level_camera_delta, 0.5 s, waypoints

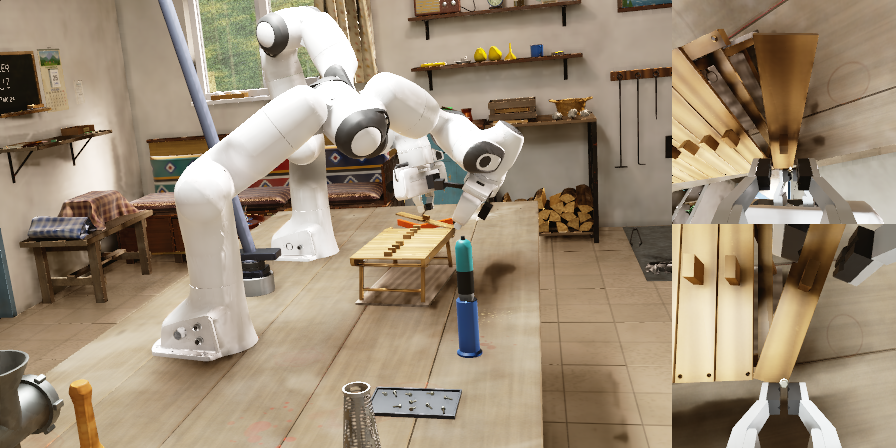R 278 456 1940, -46 85 25, 37 -7 93, 6. L 198 415 1992, 12 98 -13, 64 3 77, 22. Camera 579, -2 22 98, 100 9 0

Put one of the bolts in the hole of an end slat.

R500500500500500500494 L501517499500501500500
